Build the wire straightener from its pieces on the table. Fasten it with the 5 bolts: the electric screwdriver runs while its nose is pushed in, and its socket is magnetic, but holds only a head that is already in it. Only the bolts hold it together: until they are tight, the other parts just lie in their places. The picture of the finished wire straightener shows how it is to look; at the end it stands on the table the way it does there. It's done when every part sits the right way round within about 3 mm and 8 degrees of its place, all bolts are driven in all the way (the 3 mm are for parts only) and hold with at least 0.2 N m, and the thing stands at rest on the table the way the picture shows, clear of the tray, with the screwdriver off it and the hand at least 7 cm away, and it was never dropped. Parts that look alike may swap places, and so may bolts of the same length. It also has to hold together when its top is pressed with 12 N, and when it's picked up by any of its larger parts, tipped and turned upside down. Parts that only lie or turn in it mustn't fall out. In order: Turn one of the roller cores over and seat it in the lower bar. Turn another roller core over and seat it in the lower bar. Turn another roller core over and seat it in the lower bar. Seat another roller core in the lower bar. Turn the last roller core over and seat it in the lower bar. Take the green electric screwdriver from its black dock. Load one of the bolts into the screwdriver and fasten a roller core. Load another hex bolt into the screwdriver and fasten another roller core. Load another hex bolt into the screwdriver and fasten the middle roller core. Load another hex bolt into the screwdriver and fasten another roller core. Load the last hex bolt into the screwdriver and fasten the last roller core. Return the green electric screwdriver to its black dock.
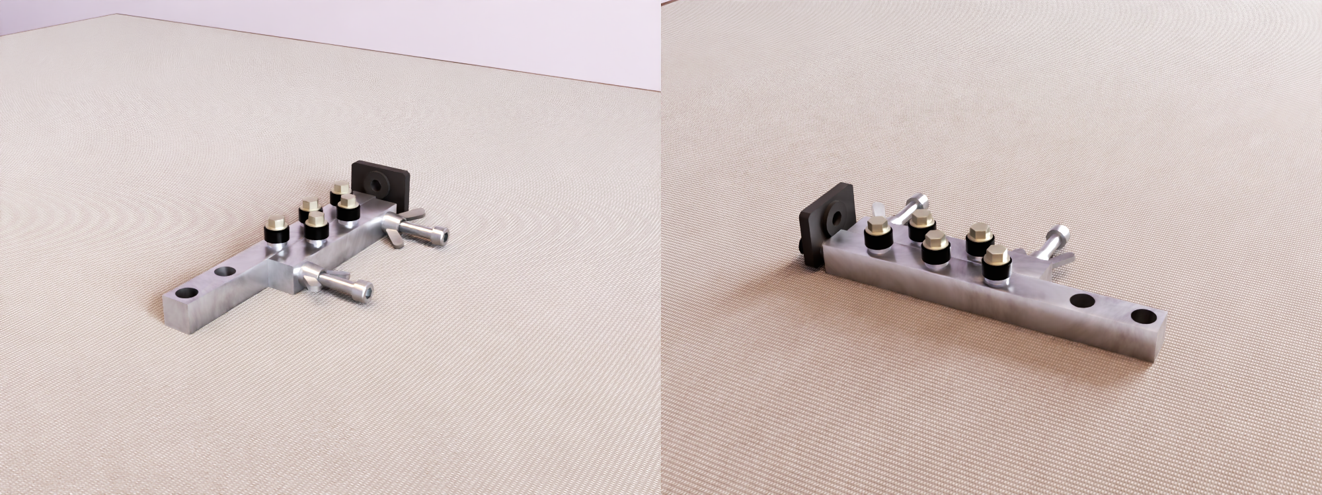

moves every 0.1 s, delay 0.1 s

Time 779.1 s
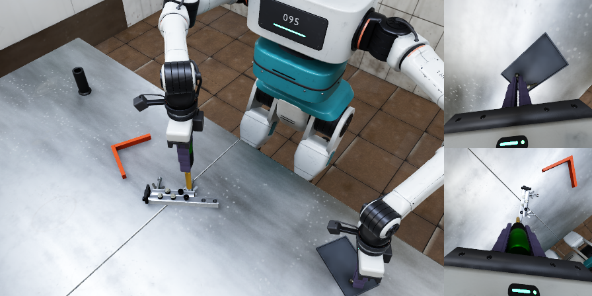C550 R477689399500600500508500600036e472628473 L586740345508599489519510598004e636646396

hold
hold
hold
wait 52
L500500500502500501497
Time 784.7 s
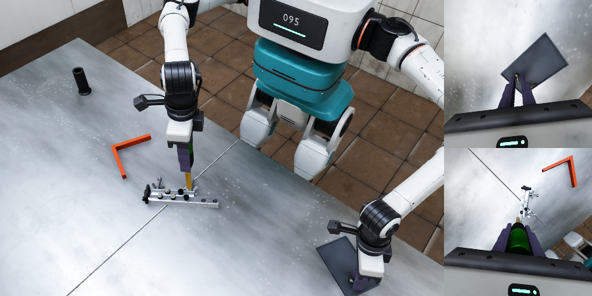C550 R478689399500600500508500600036e472628473 L586740345508599489519510598015e636646396

L499501501504500503500
L499502501506500505500
L499501500508500505500
L499502500506500504500
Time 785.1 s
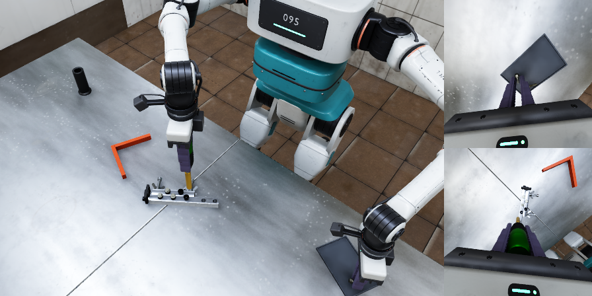C550 R478689399500600500508500600036e472628473 L586741345504600494519505598012e636647396

R500499500 L500502500503500502500
hold
L501502499
L501502499500500500487
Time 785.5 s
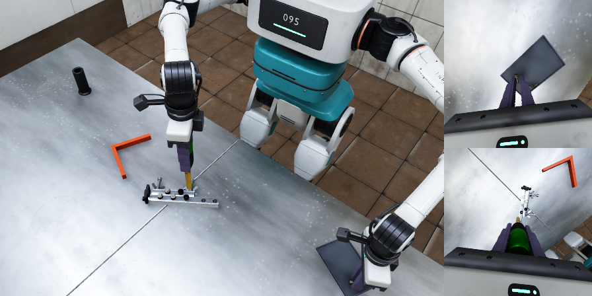C550 R478689399500600500508500600036e472628473 L586741345500600501519499598012e635647396

hold
hold
hold
hold
hold
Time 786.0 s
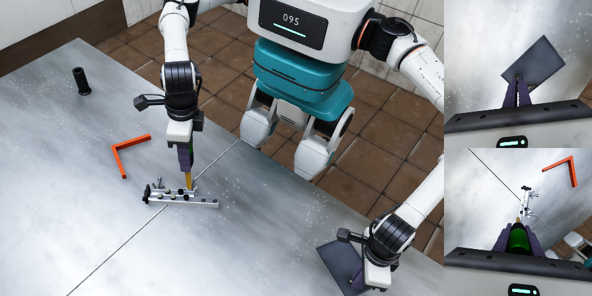C550 R478689399500600500508500600036e472628473 L586741345500600500519500598004e635648396

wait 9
L501499501
L501494501
L499484501
L494471503500500502500
L485466507501501506500
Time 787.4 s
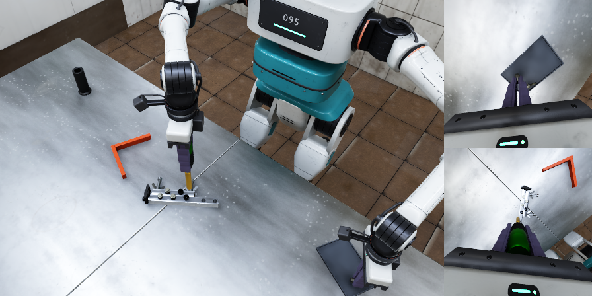C550 R478689399500600500508500600036e472628473 L586739345500600501519499598004e636646396

L471470514503502511500
L459479520504503515500
L453491524504503517500e503500501
L450499525505504519500
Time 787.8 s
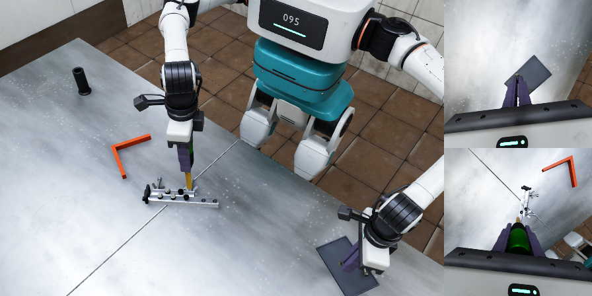C550 R478689399500600500508500600036e472628473 L574725351485599504522500598004e639644397

L449500525506504521500
L450501525506504521500
L451500525506504521500
L450499525506504521500
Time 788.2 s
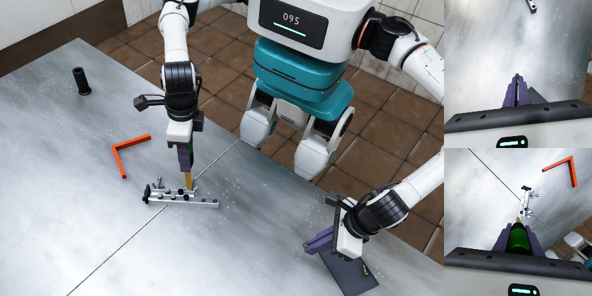C550 R478689399500600500508500600036e471627473 L552725362458590513528499596004e639647397

L450499525506504520500
L450499526507504520500e487518497
L451499526507503520500
L452499526507503520500
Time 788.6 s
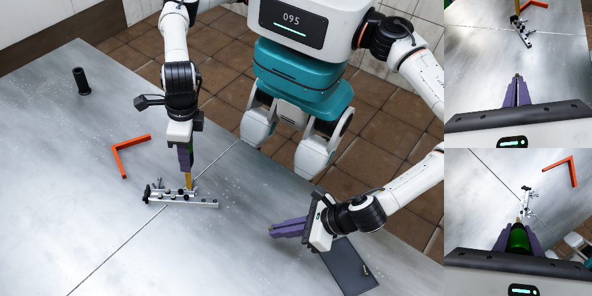C550 R478689399500600500508500600036e471627473 L530725373434571524534499594004e634655396

L452498526508503520500
L452498526508504519500
L452498525508504519500
L454498524508503518500
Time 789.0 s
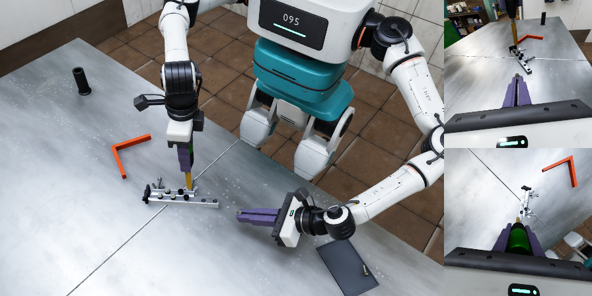C550 R478689399500600500508500600036e472628473 L508724384419546536539499592004e625668396

L458498522507502515500
L462498521505502512500e468522509
L465500519503501507500
L471501515501500503500
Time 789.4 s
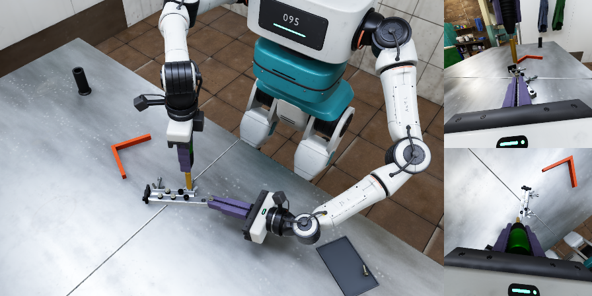C550 R478689399500600500508500600036e472628473 L489723394413522543544499590004e610682400

L480500510
L488500507
L495500503
hold
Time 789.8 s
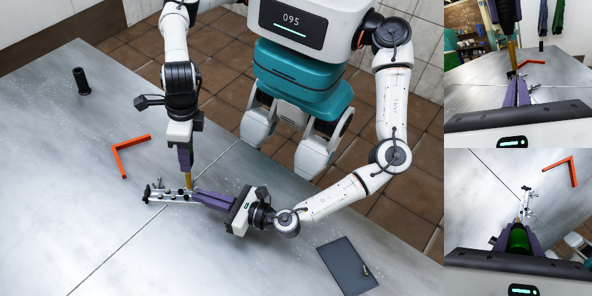C550 R478689399500600500508500600036e472628473 L480723399412519543544499590004e602684402

hold
hold
hold
L500500500
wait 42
L497500501
L493499501
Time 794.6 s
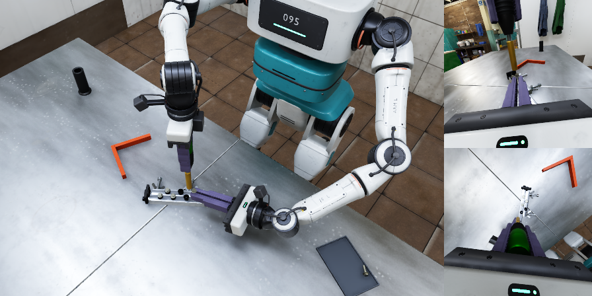C550 R478689399500600500508500600036e472628473 L479723399412519543544499590004e602684402

L493496501
L496492501
L498491501
L500491500
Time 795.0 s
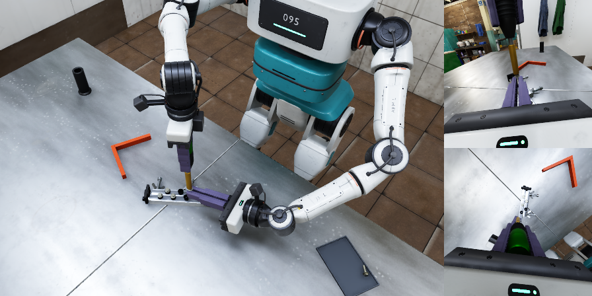C550 R478689399500600500508500600036e472628473 L477721399412519543544499590004e600684402

L500491500
L500489500
L499491500
hold
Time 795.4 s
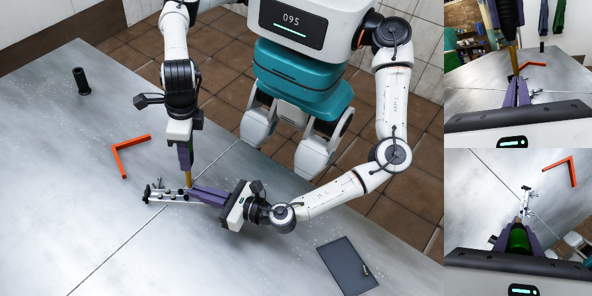C550 R478688399500600500508500600036e472627473 L477719399412521543544499590005e601682401

hold
L501496499
L501498501
hold
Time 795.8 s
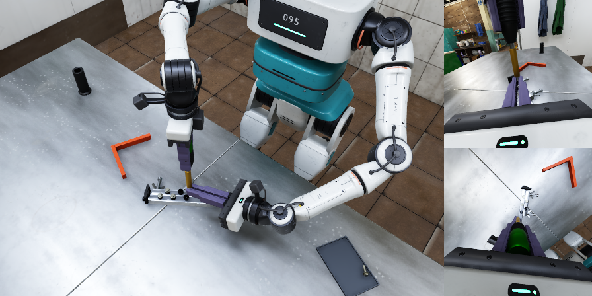C550 R478688399500600500508500600036e472627474 L477718399412520544544499590004e601682400

L501500501
L500501500
L500501500
hold
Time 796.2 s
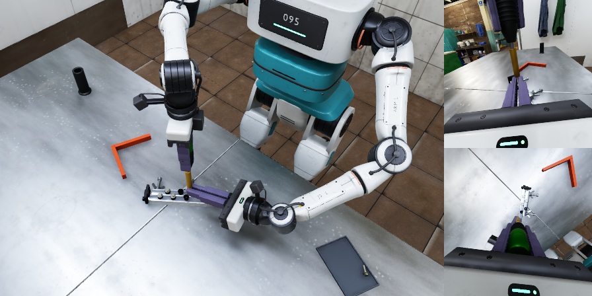C550 R478688399500600500508500600036e472627473 L477719399412519543544499590004e601682401

hold
hold
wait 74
L500499500500500501515
hold
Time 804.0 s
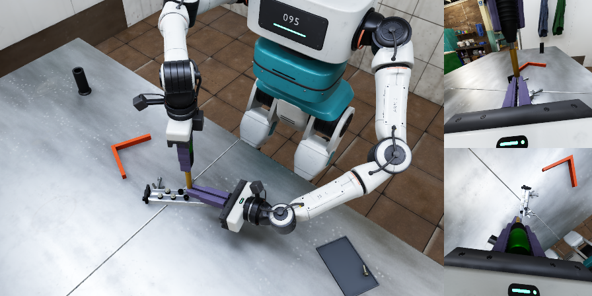C550 R478688399500600500508500600036e471627474 L477719399412520543544499590004e601682401

L500499500500500500500
hold
hold
hold
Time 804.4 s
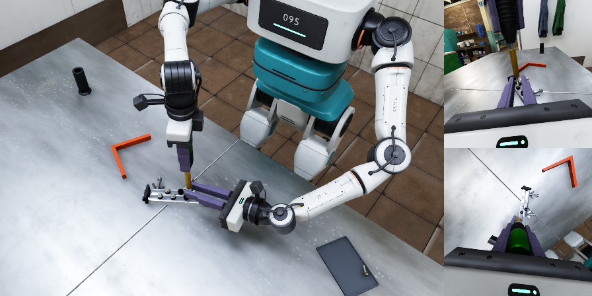C550 R477689399500600500508500600036e471628474 L477718399412519543544499590019e601682401

L502502500
L505503498
R500498501 L508504496
R496498504 L510506495
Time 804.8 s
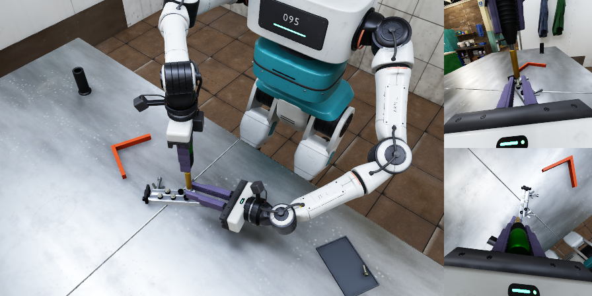C550 R478689399500600500508500600036e472628473 L478719399412519543544499590019e602683401

R491498509 L509506497500500499480
R485501516 L506506502499500497500
R480506520 L502506508497500495500
R482515517 L499507511495500491500
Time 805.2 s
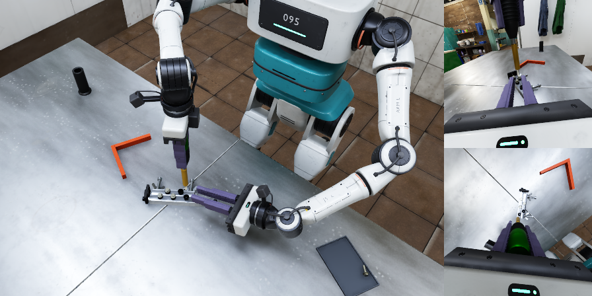C550 R474689403500600500508500600036e466627477 L481721398412521543544499590019e604683401

R489522511500500501500 L498509512494501487500
R495521506 L498510509493501487500
R499514502 L498512507494500489500
R500507500 L499513504496500492500
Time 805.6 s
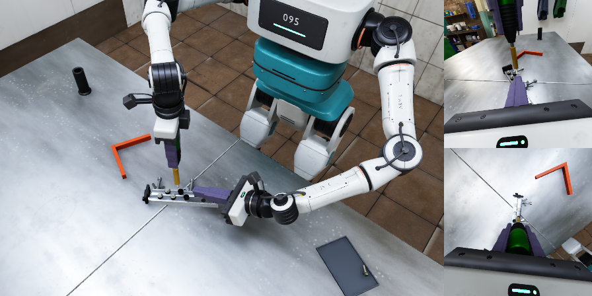C550 R468698408499600500508500600036e458630483 L481725403417539541544500590000e604675397

L500512502498500496500
R500498500 L501512500
L501513500
L500511500e496503501
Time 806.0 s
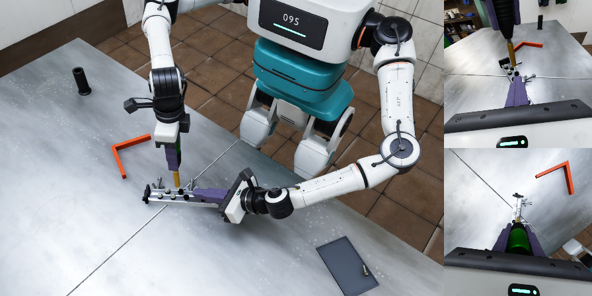C550 R468700408499600500508500600036e458631483 L480731404420546539544500590000e602673396

L500509501
L500505501
hold
L500502500500500499500
